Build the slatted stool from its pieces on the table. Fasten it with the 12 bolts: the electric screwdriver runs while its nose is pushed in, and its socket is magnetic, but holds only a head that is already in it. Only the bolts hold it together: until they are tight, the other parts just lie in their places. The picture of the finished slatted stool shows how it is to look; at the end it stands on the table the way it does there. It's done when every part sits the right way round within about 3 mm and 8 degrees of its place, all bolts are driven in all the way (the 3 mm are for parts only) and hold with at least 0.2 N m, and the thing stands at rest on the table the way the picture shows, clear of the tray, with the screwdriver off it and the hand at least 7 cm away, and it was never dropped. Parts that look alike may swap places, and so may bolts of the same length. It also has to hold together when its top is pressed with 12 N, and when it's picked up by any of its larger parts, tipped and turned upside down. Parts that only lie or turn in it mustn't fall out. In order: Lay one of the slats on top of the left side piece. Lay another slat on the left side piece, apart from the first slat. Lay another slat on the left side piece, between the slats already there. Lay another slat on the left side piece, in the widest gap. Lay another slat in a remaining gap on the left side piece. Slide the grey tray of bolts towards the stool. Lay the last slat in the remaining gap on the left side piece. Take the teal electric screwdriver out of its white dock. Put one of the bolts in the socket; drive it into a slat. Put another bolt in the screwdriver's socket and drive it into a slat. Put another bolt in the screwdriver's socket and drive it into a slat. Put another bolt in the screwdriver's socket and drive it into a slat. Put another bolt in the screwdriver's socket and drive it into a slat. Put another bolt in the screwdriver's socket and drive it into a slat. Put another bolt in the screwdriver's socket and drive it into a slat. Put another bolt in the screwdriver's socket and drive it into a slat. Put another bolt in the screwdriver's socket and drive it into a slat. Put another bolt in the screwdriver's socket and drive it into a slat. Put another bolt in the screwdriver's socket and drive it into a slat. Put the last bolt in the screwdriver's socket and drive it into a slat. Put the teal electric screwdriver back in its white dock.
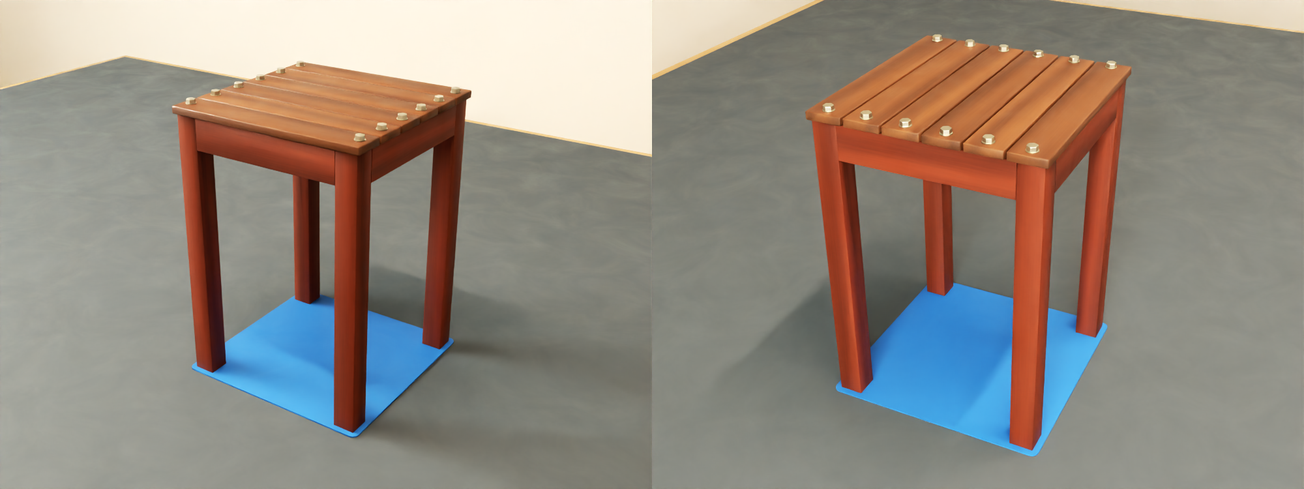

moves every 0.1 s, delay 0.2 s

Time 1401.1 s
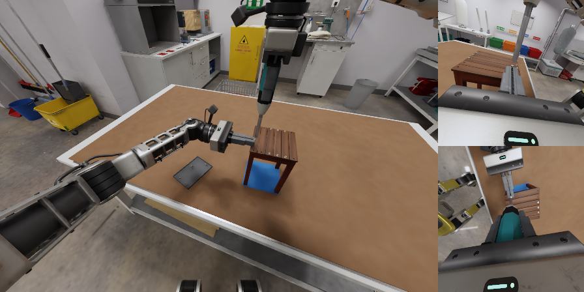C544 R528540336500600500527500596034e585502296 L528577337595499470470499405002e433570295 E500544

R499501501
R499500500
R499499500
R499499500
hold
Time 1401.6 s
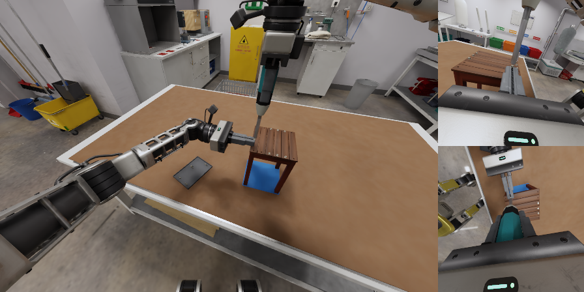C544 R528540337500600500527500596034e585502296 L528577337595499470470499405002e433570295 E500544

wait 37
R500500500
R500503500
R500506500
R500507500
R500507500 L500498499
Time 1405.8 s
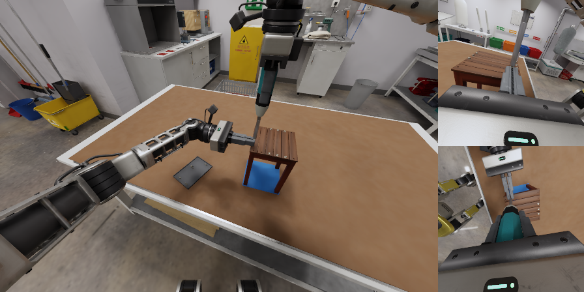C544 R528542337500600500527500596034e585503296 L528578337596500470470499405002e433570295 E500544

R500506500
hold
hold
hold
R501502500 L500497500500500499490
